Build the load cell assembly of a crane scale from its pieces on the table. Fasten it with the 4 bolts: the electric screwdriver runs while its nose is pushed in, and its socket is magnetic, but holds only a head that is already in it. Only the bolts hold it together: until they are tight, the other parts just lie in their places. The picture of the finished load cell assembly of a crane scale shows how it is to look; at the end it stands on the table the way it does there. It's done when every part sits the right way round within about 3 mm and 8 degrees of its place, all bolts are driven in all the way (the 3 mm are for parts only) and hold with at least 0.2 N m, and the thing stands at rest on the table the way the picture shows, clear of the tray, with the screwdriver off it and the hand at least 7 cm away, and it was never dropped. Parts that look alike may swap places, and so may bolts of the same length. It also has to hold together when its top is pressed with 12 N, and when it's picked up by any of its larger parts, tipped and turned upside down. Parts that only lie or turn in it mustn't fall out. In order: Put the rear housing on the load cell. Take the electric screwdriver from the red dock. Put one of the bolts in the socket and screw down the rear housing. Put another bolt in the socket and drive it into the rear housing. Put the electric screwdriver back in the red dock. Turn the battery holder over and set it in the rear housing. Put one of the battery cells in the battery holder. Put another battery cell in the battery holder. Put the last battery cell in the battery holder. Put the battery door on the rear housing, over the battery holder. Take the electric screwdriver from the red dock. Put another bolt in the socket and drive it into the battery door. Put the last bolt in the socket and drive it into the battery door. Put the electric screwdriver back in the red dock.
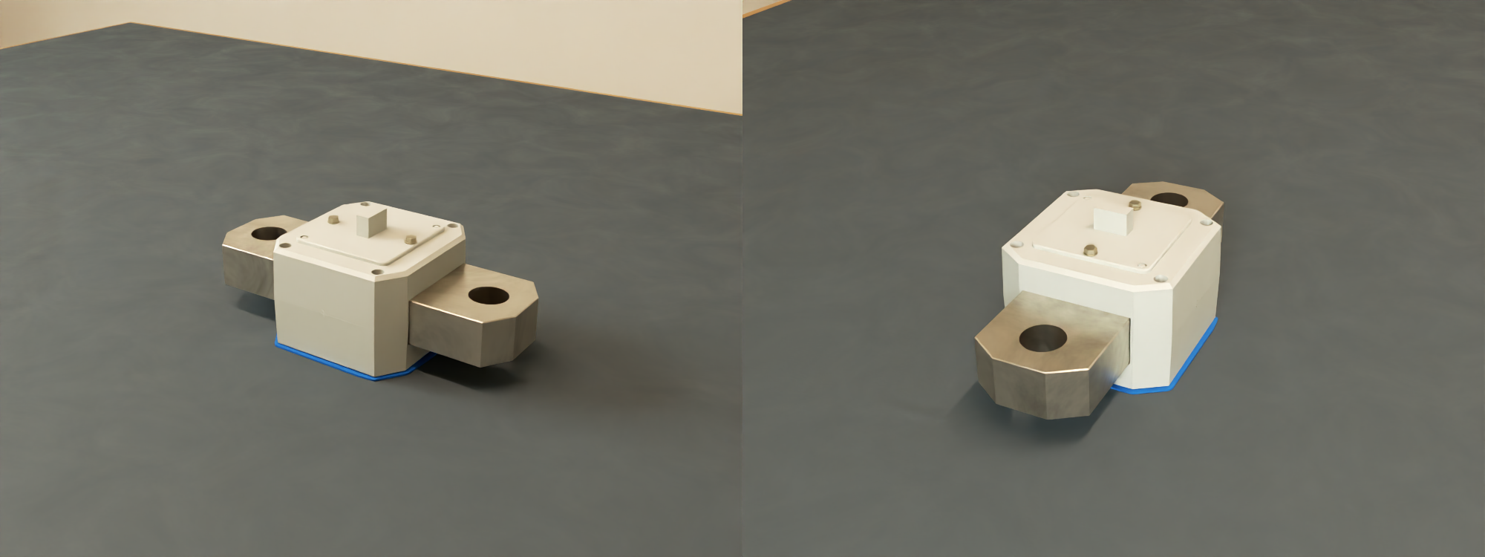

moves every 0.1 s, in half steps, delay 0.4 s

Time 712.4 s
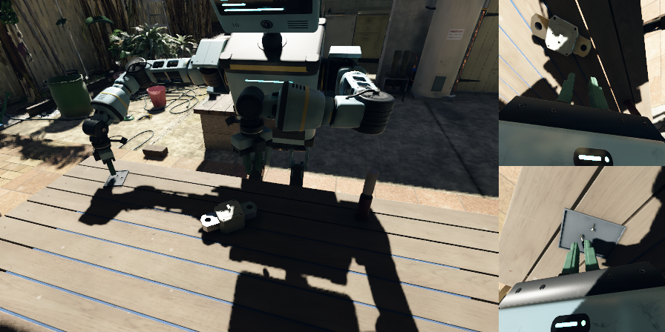C534 R344668500500600500558500418011e378577559 L501620428500600501581499559030e575573423

L609504504501440498500
L607502502500442500503
L605500503502442499500
L604498501501442498504
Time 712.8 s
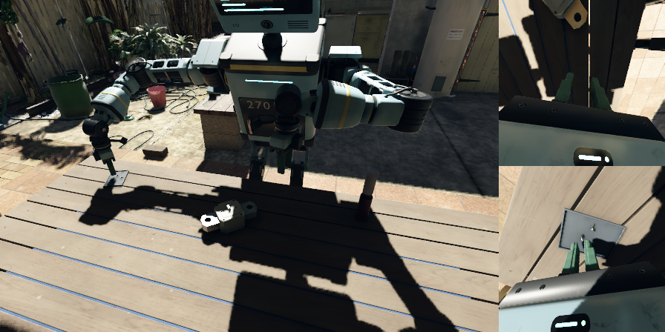C534 R344668500500600500558500418011e378577559 L527620428499600501543499590037e604573426

L602502501499442498500
L606502505499442498503
L608500506502442499500
L604498505502444499504
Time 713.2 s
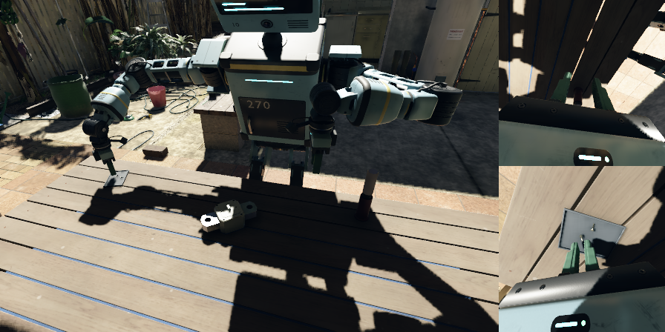C534 R344668500500600500558500418011e378577559 L548620428499600501506499600044e622574433

L603496503499444498500
L592496502499450498500
L573500502500460500500
L546502501500474500500
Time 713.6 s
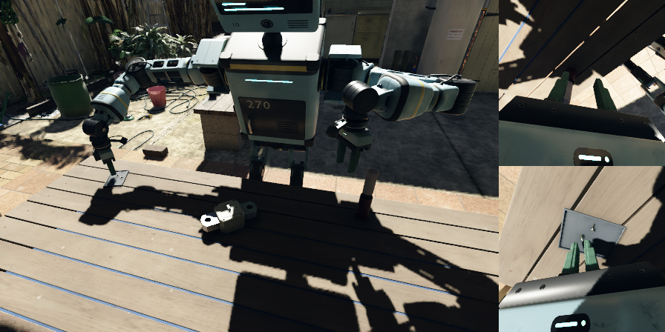C534 R344668500500600500558500418011e378577559 L571620429499600501462499593051e642574449

L519500501
L504500499501498498504
hold
L500500500500500500500
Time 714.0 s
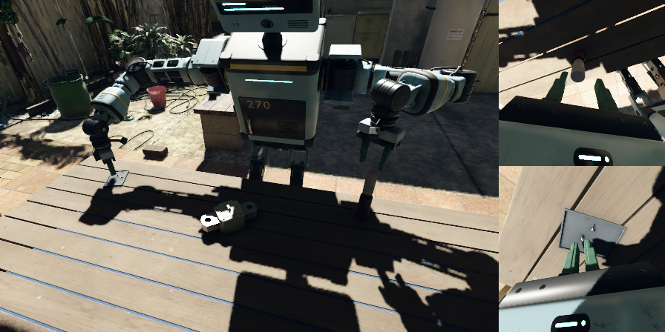C534 R344668500500600500558500418011e378577559 L590620430498600500432499573051e656573469

hold
hold
hold
L500500500500500500503
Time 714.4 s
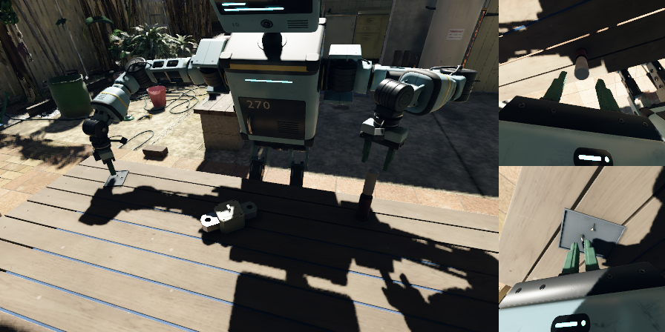C534 R344668500500600500558500418011e378577559 L590620429499600501431499573055e656573469

hold
L500500500500500500495
hold
hold
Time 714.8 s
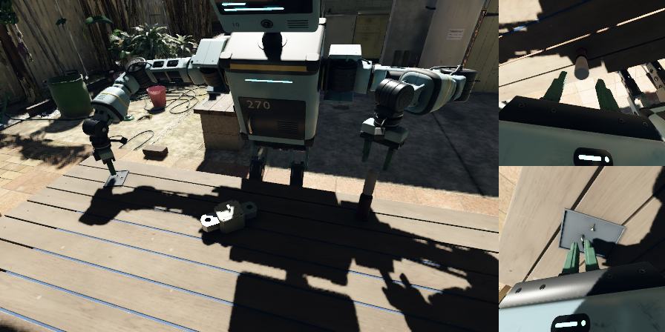C534 R344668500500600500558500418011e378577559 L590620430499600500431499573056e656573469

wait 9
L500502500
L499512498
L499522498
L499528498
L502530499
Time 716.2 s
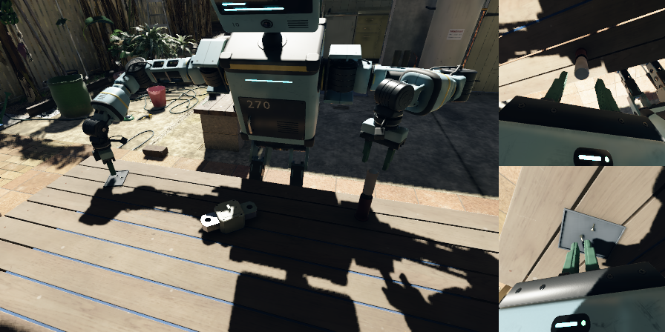C534 R344668500500600500558500418011e378577559 L590620430499600501431499573053e656573469

L502530499
L498530501
L498530501499500498500
L498530501
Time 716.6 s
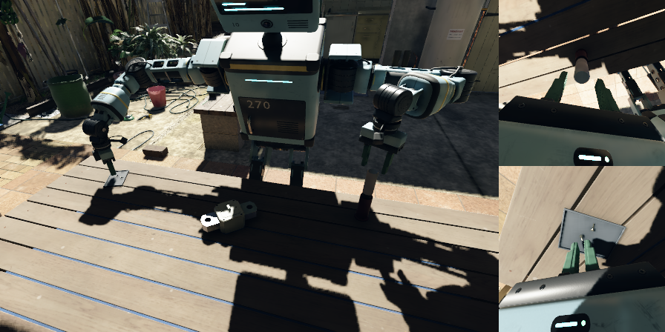C534 R344668500500600500558500418011e378577559 L590625429499600501431499573053e656574470

L500530500
L499530498
L500530500
L500530500
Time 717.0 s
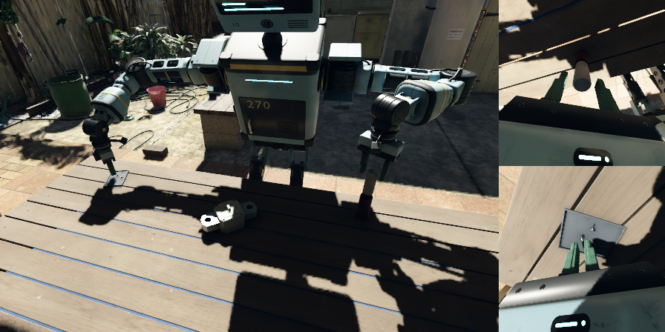C534 R344668500500600500558500418011e378577559 L590630429500600501431499573053e656575469

L501530502
L500526500
L500518500
hold
